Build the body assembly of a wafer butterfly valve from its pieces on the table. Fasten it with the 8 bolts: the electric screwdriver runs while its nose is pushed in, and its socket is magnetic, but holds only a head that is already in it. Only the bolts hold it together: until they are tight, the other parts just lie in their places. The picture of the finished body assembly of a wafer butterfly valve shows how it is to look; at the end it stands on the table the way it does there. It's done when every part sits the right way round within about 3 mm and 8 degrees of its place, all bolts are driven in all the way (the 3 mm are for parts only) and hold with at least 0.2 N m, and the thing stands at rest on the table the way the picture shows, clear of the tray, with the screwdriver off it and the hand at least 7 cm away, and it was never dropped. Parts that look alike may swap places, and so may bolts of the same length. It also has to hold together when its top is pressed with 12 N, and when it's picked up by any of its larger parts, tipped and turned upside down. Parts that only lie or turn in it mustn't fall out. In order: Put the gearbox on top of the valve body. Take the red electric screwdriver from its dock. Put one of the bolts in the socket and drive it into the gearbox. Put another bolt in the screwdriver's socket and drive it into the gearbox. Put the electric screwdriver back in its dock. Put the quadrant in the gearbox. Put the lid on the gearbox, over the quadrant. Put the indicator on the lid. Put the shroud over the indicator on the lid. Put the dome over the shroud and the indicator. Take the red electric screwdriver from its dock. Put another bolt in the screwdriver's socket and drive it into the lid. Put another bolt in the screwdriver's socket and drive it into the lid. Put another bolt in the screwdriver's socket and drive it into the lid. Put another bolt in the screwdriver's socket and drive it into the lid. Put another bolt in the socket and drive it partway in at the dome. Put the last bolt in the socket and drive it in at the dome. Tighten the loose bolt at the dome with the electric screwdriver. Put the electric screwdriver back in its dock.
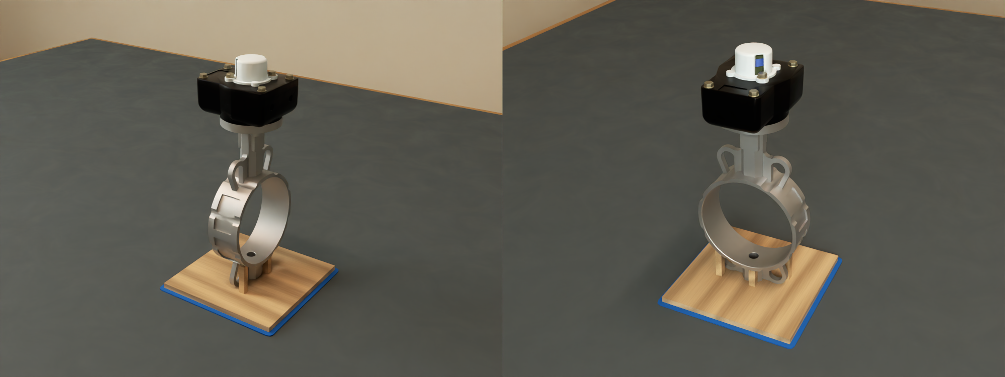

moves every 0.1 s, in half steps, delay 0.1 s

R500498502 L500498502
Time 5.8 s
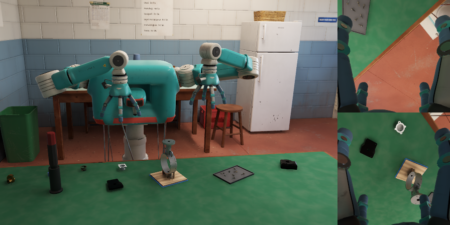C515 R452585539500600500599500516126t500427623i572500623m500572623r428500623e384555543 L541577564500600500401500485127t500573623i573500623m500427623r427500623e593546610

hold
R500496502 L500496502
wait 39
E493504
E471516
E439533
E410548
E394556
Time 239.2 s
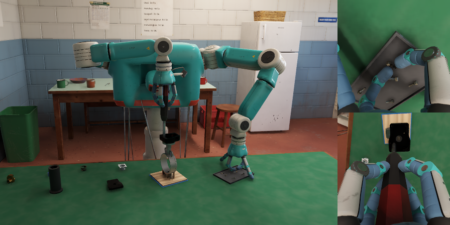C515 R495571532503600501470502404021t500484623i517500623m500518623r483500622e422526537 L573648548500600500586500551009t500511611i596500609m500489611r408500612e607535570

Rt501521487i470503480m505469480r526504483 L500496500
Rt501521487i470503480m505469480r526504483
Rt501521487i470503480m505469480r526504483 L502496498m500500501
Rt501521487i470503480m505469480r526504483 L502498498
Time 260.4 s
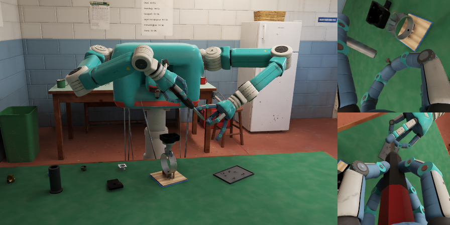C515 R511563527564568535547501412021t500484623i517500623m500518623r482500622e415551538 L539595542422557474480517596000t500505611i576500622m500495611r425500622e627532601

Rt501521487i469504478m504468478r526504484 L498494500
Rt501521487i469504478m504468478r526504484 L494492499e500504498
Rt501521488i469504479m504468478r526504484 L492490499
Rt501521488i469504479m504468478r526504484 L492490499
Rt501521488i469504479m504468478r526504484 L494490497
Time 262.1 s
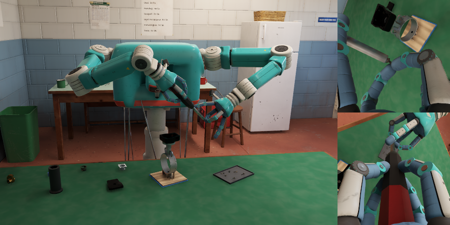C515 R511563527564568535547501412021t500484623i517500623m500518623r482500622e415551538 L537592540422557474480517596000t500505611i576500622m500495611r425500622e627532600

Rt501521487i469504478m504468477r527504483
Rt501521488i469504479m504468478r527504484
R500496502t501521488i469504479m504468478r527504484
Rt501521487i469504478m504468478r527504483
Rt501521487i469504478m504468478r527504483
Rt501521488i469504479m504468478r527504484
Rt501521488i469504479m504468478r527504484
Rt501521487i469504478m504468478r527504483
Rt501521487i469504478m504468478r527504483
Rt501521488i469504479m504468478r527504484
Rt501521488i469504479m504468478r527504484
Rt501521487i469504478m504468478r527504483
Rt501521487i469504478m504468478r527504483
Rt501521488i469504479m504468478r527504484
Rt501521488i469504479m504468478r527504484
Rt501521487i469504478m504468478r527504483
Rt501521488i469504479m504468478r527504484
Rt501521488i469504479m503468478r527504484
Rt501521488i469504479m503468478r527504484
Rt501521488i469504479m503468478r527504484
Rt501521488i469504479m503468478r527504484
Rt501521488i469504479m503468478r527504484
Rt501521488i469504479m503468478r527504484 Lm500514486
Rt501521488i469504479m503468478r527504484
Rt501521488i469504479m503468478r527504484
Rt501521488i469504479m503468478r527504484
Rt501521488i469504479m503468478r527504484
Rt501521487i469504479m503468478r527504483
Rt501521487i469504479m503468478r527504483
Rt501521487i469504479m503468478r527504483
Rt501521487i469504479m503468478r527504483
Rt501521487i469504479m503468478r527504483
Rt501521487i469504479m503468478r527504483
Rt501521488i469504479m503468478r527504483
Rt501521488i469504479m503468478r527504483
Rt501521487i469504479m503468478r527504483
Rt501521487i469504479m503468478r527504483
Rt501521487i469504479m503468478r527504483
Rt501521487i469504479m503468478r527504483
Rt501521488i469504479m503468478r527504483
Rt501521488i469504479m503468478r527504483
Rt501521488i469504479m503468478r527504483
Rt501521487i469504479m503468478r527504483 L498496504502498498500
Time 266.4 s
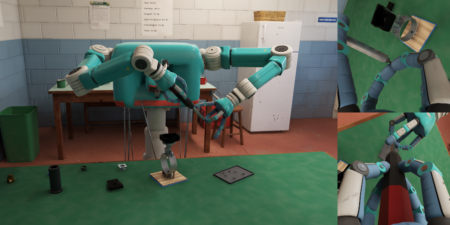C515 R511563527564568535547501412021t500484623i517500623m500518623r482500622e415551538 L537592541422557474480517596000t500505611i576500622m500495611r425500622e627532600

Rt501521487i469504479m503468478r527504483 L498496504506496495500
Rt501521488i469504479m503468478r527504483 L498494502511496489500
Rt501521488i469504479m503468478r527504483 L500494502513496487500
Rt501521488i469504479m503468478r527504483 L500494502511496487500
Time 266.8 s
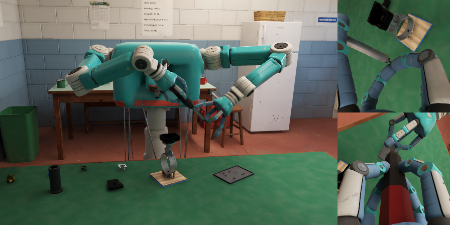C515 R511563527564568535547501412021t500484623i517500623m500518623r482500622e415551538 L536592541426563475479513597000t500505611i576500622m500495611r425500622e626528598

Rt501521488i469504479m503468478r527504483 L500494504511494487500
Rt501521487i469504479m503468478r527504483 L500494504511496489500
Rt501521487i469504479m503468477r527504483 L500494502506498495500
Rt501521487i469504479m503468477r527504483 L500494500
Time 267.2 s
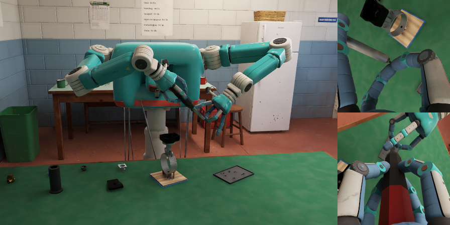C515 R511563527564568535547501412021t500484623i517500623m500518623r482500622e415551538 L537592541433571479476507597000t500505611i576500622m500495611r425500622e623523594

Rt501521487i469504479m503468478r527504483
Ri469504479m503468478r527504483 L498494502500500500500
Ri469504479m503468478r527504483
Ri469504479m503468478r527504483
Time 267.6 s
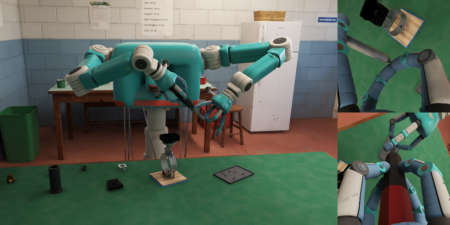C515 R511563527564568535547501412021t500484623i517500623m500518623r482500622e415551538 L537591541433571479476506597000t500505611i576500622m500495611r425500622e623523594

R500496502t501521488i469504479m503468478r527504483 L500496502
Rt501521488i469504480m503468478r527504483
Rt501521488i469504480m503468478r527504483
Rt501521488i469504480m503468478r527504483
Rt501521487i469504479m503468478r527504483
Ri469504479m503468478r528504483
Ri469504479m503468478r528504483 L500496502
Rt501521488i469504479m503468478r528504483
Rt501521488i469504479m503468478r528504483
Rt501521488i469504479m503468478r528504483
Rt501521488i469504479m503468478r528504483
Ri469504479m503468478r528504483
Ri469504480m503468478r528504483 Lt500494495
Ri469504480m503468478r528504483
Rt501521487i469504479m503468477r528504482
Ri469504479m503468478r528504483
Ri469504479m503468478r528504483
Ri469504479m503468478r528504483
Rt501521488i469504479m503468478r528504483
Rt501521488i469504479m503468478r528504483
Rt501521488i469504479m503468478r528504483
Ri469504479m503468478r528504483
Ri470504479m503468478r528504483
Ri470504479m503468477r528504482
Ri470504479m503468477r528504482
Ri470504480m503468478r528504483
Ri470504480m503468478r528504483
Ri470504480m503468478r528504483
Ri470504479m503468477r528504482
Ri470504479m503468477r528504482
Ri470504480m503468478r528504483
Ri470504480m503468478r528504483
Ri470504480m503468478r528504483
Ri470504479m503468477r528504482
Ri470504479m503468477r528504482
Ri470504480m503468478r528504483
Ri470504480m503468478r528504483
Ri470504480m503468478r528504483
Ri470504479m503468477r528504482
Ri470504479m503468477r528504482
R500496502498498498500i470504480m502468478r528504483
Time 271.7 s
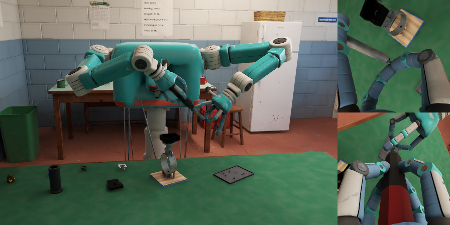C515 R511563527564568535547501412021t500484623i517500623m500518623r482500622e415551538 L537592541433571479476506597000t500506611i576500622m500495611r425500622e623523594

R500496502490490495500i470504480m502468478r528504483
R500496502487486493500i470504480m502468478r528504483
R500494502494496497500i470504479m502468477r528504482
R500494502508508505500i470504479m502468477r528504482
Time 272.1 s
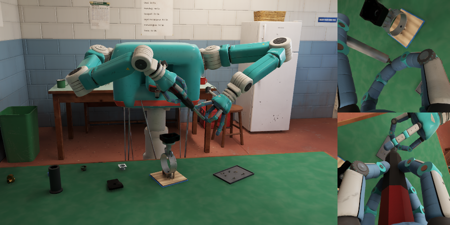C515 R511563527564568535553494415021t500484623i517500623m500518623r482500622e415551538 L537592541433571479476506597000t500506611i576500622m500495611r425500622e623523594

R500494502513514507500i470504479m502468477r528504482
R500496502515516507500i470504480m502468478r528504483
R500496502513518507500i470504480m502468478r528504483
R500496502511514507500i470504480m502468478r528504483
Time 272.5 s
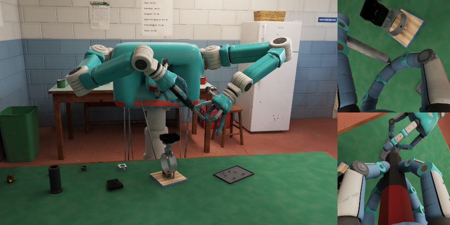C515 R511563527564568535544505410021t500484623i517500623m500518623r482500622e415551538 L537591541433571479476506597000t500506611i576500622m500495611r425500622e623523594

R500496502500500500500i470504479m502468477r528504482
R500496502490490495500i470504479m502468477r528504482
R500496502496498500500i470504480m502468478r528504483
R500494502508510505500i470504480m502468478r528504483
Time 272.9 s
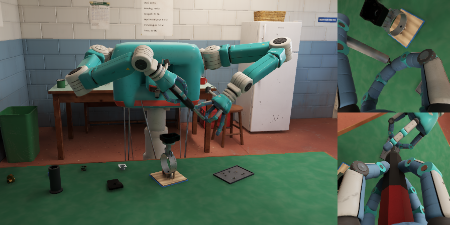C515 R511563527564568535543506410021t500484623i517500623m500518623r482500622e415551538 L537592541433571479476506597000t500506611i576500622m500495611r425500622e623523594

R500494502513516507500i470504480m502468478r528504483
R500494504515516507500i470504479m502468477r528504482
R500494504515516507500i470504479m502468477r528504482
R500496502513516509500i470504480m502468478r528504483
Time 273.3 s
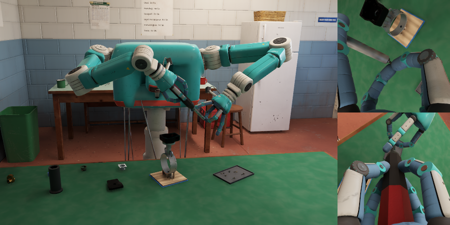C515 R511563527564568535531518407021t500484623i517500623m500518623r482500622e415551538 L537592541433571479476506597000t500505611i576500622m500495611r425500622e623523594

R500496502513516509500i470504479m502468478r528504482
R502496500511514507500i470504479m502468478r528504482
R502496500504506502500i470504479m502468478r528504482
R500496502496496498500i470504479m502468478r528504482 Lt500494496
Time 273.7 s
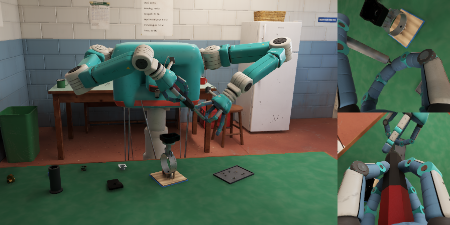C515 R512563527564569534522526406021t500484623i517500623m500518623r482500622e415550537 L537592541433571479476506597000t500505611i576500622m500495611r425500622e623523594

Ri470504480m502468478r528504483
Ri470504480m502468478r528504483
Ri470504480m502468478r528504483
Ri470504480m502468478r528504482
Ri470504480m502468478r528504482
Ri470504480m502468478r528504482
Ri470504480m502468478r528504482
Ri470504480m502468478r528504482
Ri470504480m502468478r528504482
Ri470504480m502468478r528504482
Ri470504480m502468478r528504482
Ri470504480m502468478r528504482
Ri470504480m502468478r528504482
Ri470504480m502468478r528504482
Ri470504480m502468478r528504482
Ri470504480m502468478r528504482
Ri470504480m502468478r528504482
Ri470504480m502468478r528504482
Ri470504480m502468478r528504482
Ri470504480m502468478r528504482
Ri470504480m502468478r528504482
Ri470504480m502468478r528504482
Ri470504480m502468478r528504482
Ri470504480m502468478r528504482
Ri470504480m502468478r528504482
Ri470504480m502468478r528504482
Ri470504480m502468478r528504482
Ri470504480m502468478r528504482 Lm500515486
Ri470504480m502468478r528504482
Ri470504480m502468478r528504482
Ri470504480m502468478r528504482
Ri470504480m502468478r528504482
Ri470504480m502468478r528504482
Ri470504480m502468478r528504482
Ri470504480m502468478r528504482
Ri470504480m502468478r528504482 Lt500494497m500514487
Ri470504480m502468478r528504482 Lt500495497m500513487
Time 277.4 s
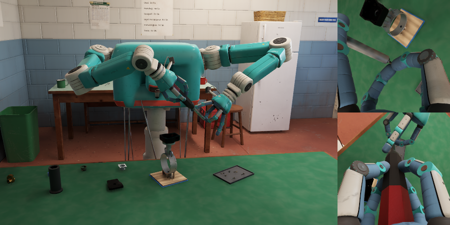C515 R512563527564569534525524406021t500484623i517500623m500518623r482500622e415550538 L537592541433571479476506597000t500506611i576500622m500495611r425500622e623523594

Ri470504480m502468478r528504482 Lm500513488
Ri470504480m502468478r528504482 Lm500512488
Ri470504480m502468478r528504482 L498496502t500496498m500510491
Ri470504480m502468478r528504482 Lt500499499m500504497
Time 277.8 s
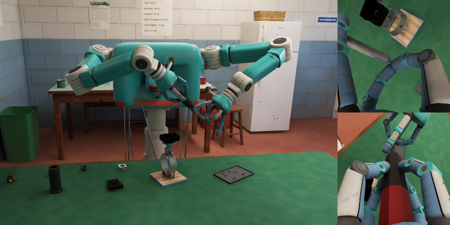C515 R512563527564569534525524406021t500484623i517500623m500518623r482500622e415550538 L537592541433571479476506597000t500506612i576500622m500496610r425500622e623523594

Ri470504480m502468478r528504482 Lt500501500i501500499m500498501r499500499
Ri470504480m502468478r528504482 L500496502t500506500i511500494m500492502r489500494
R500494502i470504480m502468478r528504482 Li513500492r484500491
Ri470504480m502468478r528504482 Li515500491m500494501r484500490
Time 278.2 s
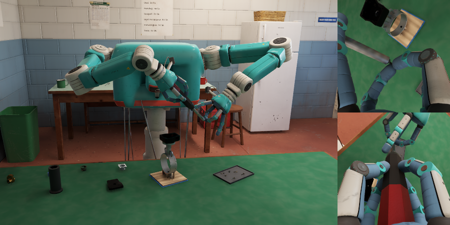C515 R512563527564569534525524406021t500484623i517500623m500518623r482500622e415550538 L537591541433571479476506597005t500510611i583500618m500491611r417500618e623523594

Rt500521487i470504480m502468478r528504482 Li511500492r489500492
Ri470504480m502468478r528504482 Li508500494
Ri470504480m501468478r528504482 Li505500496
Ri470504480m501468478r528504482 Li504500497r498500498
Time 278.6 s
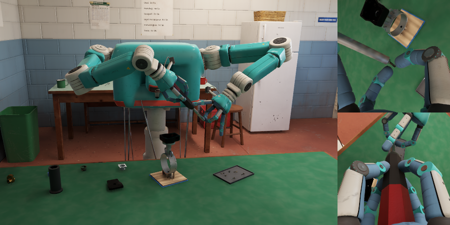C515 R512563527564569534524524406021t500484623i517500623m500518623r482500622e415550537 L537591541433571479476506597009t500511611i593500611m500489611r409500613e623523594

Ri470504479m501468478r528504482 Lr497500497
Ri470504479m501468478r528504482 Lr498500498
Ri470504479m501468478r528504482 L502498502
Ri470504480m501468478r528504482 L504500502r497500497
Ri470504480m501468478r528504482 L504502502
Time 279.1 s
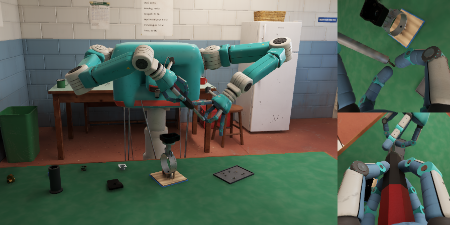C515 R512563527564569534525524406021t500484623i517500623m500518623r482500622e415550537 L537592541433571479476506597010t500511611i596500608m500489611r410500614e623523594

Ri470504479m501468478r528504482 L504502504
Ri470504479m501468478r528504482 L506502505
Ri470504479m501468478r528504482 L504500504
Ri470504479m501468478r528504482
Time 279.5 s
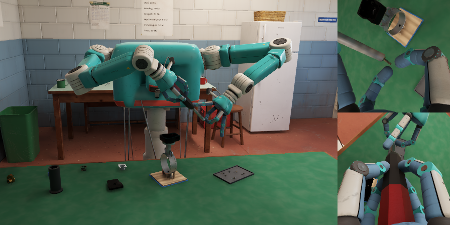C515 R512563527564569534524524406021t500484623i517500623m500518623r482500622e415550537 L538593541433571479476506597010t500511611i596500608m500489611r410500614e624524595

Ri470504479m501468478r528504482
Ri470504479m501468478r528504482
Ri470504479m501468478r528504482
Ri470504479m501468478r528504482
Ri470504479m501468478r528504482
Ri470504479m501468478r528504482
Ri470504479m501468478r528504482
Ri470504479m501468478r528504482
Ri470504479m501468478r528504482
Ri470504479m501468478r528504482
Ri470504479m501468478r528504482
Ri470504479m501468478r528504482
Ri470504479m501468478r528504482
Ri470504479m501468478r528504482
Ri470504479m501468478r528504482
Ri470504479m501468478r528504482
Ri470504479m501468478r528504482
Ri470504479m501468478r528504482
Ri470504479m501468478r528504482
Ri470504479m501468478r528504482
Ri470504479m501468478r528504482
Ri470504479m501468478r528504482
Ri470504479m501468478r528504482
Ri470504479m501468478r528504482
Ri470504479m501468478r528504482
Ri470504479m501468478r528504482
Ri470504479m501468478r528504482
Ri470504479m501468478r528504482
Ri470504479m501468478r528504482
Ri470504479m501468478r528504482
Ri470504479m501468478r528504482
Ri470504479m501468478r528504482
Ri470504479m501468478r528504482
R500494502498500502500i470504479m501468478r528504482 L502494504
R496490504493500513500i470504479m501468478r528504482 L511484509
R492484505486500525500i470504479m501468478r528504482 L519476514
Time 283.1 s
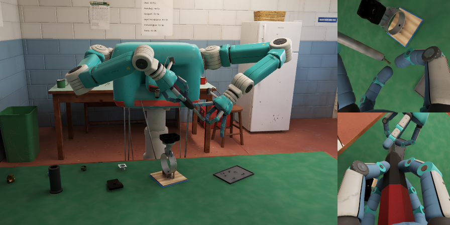C515 R512563527564569534524524406021t500484623i517500623m500518623r482500622e415550537 L538593541433571479476506597010t500511611i596500608m500489611r410500614e624524595

R489482507481500531500i470504479m501468478r528504482 L523474516
R489484507481500533500i470504479m501468478r528504482 L519478516
R490484505481500533500i470504479m501468478r528504482 L509486509
R492482505481500534500i470504479m501468478r528504482
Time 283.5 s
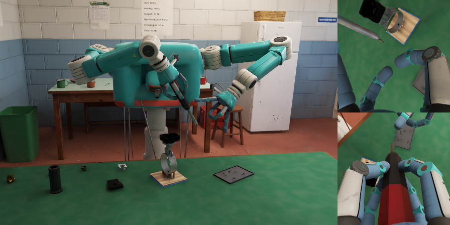C515 R509561528548584525520517404021t500484623i517500623m500518623r482500622e419539536 L542589544433571478476507597010t500511611i596500608m500489611r410500614e626522601

R489482507481500534500i470504479m501468478r528504482 L500496502
R489482509481500533500i470504479m501468478r528504482
R489484509481500533500i470504479m501468478r528504482
R491488507483500533500i470504479m501468478r528504482
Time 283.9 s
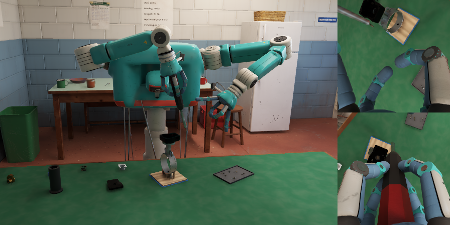C515 R507559528525596512517508402021t500484623i517500623m500518623r482500622e425528537 L543588544433571479476506597010t500511611i596500608m500489611r410500614e626521602

R494502503486500527500i470504479m501468477r528504482
R496518504488500519500i470504479m501468477r528504482e520486506
R496530504i470504479m501468478r528504482
R498530504498500504500i470504479m501468478r528504482
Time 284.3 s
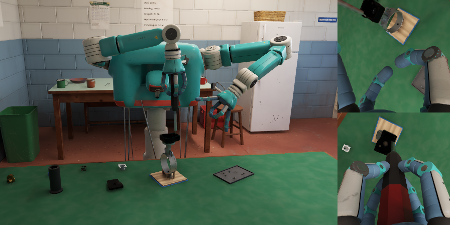C515 R505561529505600501516500401021t500484623i517500623m500518623r482500622e432522539 L543588544433571479476506597010t500511611i596500608m500489611r410500614e626521602

R500518504i470504479m501468478r528504482
Ri470504479m501468478r528504482
R500494502i470504479m501468478r528504482
Ri470504479m501468478r528504482
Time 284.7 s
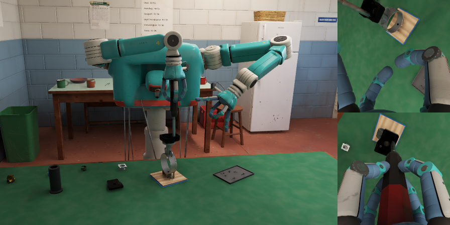C515 R505565529503600500516500401021t500484623i517500623m500518623r482500622e432524539 L543588544433571479476506597010t500511611i596500608m500489611r410500614e626521602

Ri470504479m501468478r528504482
Ri470504479m501468478r528504482
Ri470504479m501468478r528504482
Ri470504479m501468478r528504482
Ri470504479m501468478r528504482
Ri470504479m501468478r528504482
Ri470504479m501468478r528504482
Ri470504479m501468478r528504482
Ri470504479m501468478r528504482
Ri470504479m501468478r528504482
Ri470504479m501468478r528504482
Ri470504479m501468478r528504482
Ri470504479m501468478r528504482
Ri470504479m501468478r528504482
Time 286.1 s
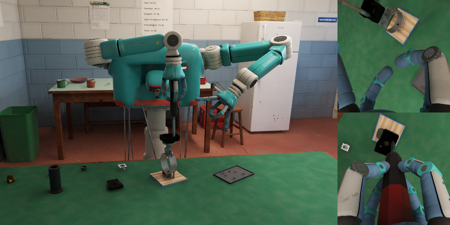C515 R504565529503600500516500401021t500484623i517500623m500518623r482500622e432524539 L543588544433571479476506597010t500511611i596500608m500489611r410500614e626521602

Ri470504479m501468478r528504482
Ri470504479m501468478r528504482
Ri470504479m501468478r528504482
Ri470504479m501468478r528504482
Ri470504479m501468478r528504482
Ri470504479m501468478r528504482
Ri470504479m501468478r528504482
Ri470504479m501468478r528504482
Ri470504479m501468478r528504482
Ri470504479m501468478r528504482
Ri470504479m501468478r528504482
Ri470504479m501468478r528504482
Ri470504479m501468478r528504482
Ri470504479m501468478r528504482
Ri470504479m501468478r528504482
Ri470504479m501468478r528504482
Ri470504479m501468478r528504482
Ri470504479r528504482
Ri470504479r528504482
Ri470504479r528504482
Ri470504479r528504482
R500496502i470504479r528504482
R498500500i470504479r528504482
R498502500i470504479r528504482
R498502500i470504479r528504482
R500502502i470504479r528504482
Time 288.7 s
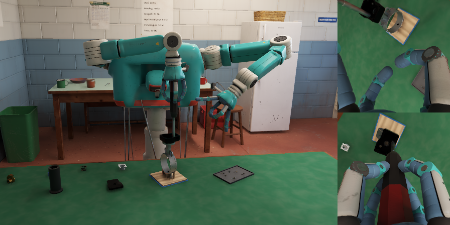C515 R504566529503600500516500401021t500484623i517500623m500518623r482500622e432524538 L543588544433571479476506597010t500511611i596500608m500489611r410500614e626521602

R500506502i470504479r528504482
R498506502i470504479r528504482
R498504502i470504479r528504482
Ri470504480r528504483
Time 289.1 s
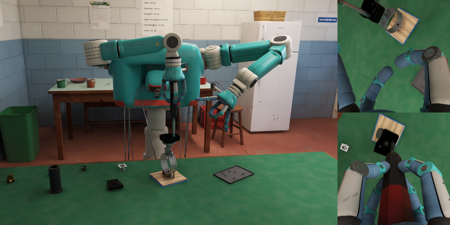C515 R504567529504600500516500401021t500484623i517500623m500518623r482500622e431525538 L543588544433571479476506597010t500511611i596500608m500489611r410500614e626521602

Ri470504480r528504483
Ri470504480r528504483
Ri470504480r528504483
Ri470504480r528504483
Ri470504480r528504483
Ri470504480r528504483
Ri470504480r528504483
Ri470504480r528504483
Ri470504480r528504483
Ri470504480r528504483
Ri470504480r528504483
Ri470504480r528504483
Ri470504480r528504483
Ri470504480r528504483
Ri470504480r528504483
Ri470504480r528504483
Ri470504480r528504483
Ri470504480r528504483
R500498500i470504480r528504483
R500494502i470504480r528504483
R500494502i470504480r528504483
R500496502i470504479r528504482
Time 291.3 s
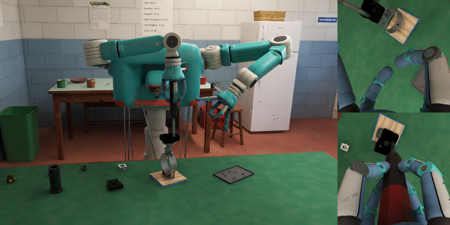C515 R504566529504600500516500401021t500484623i517500623m500518623r482500622e431524538 L543588544433571479476506597010t500511611i596500608m500489611r410500614e626521602

R502498502i470504479r528504482
R502500502i470504479r528504482
Ri470504480r528504483
R500502500i470504480r528504483
R500506500i470504480r528504483
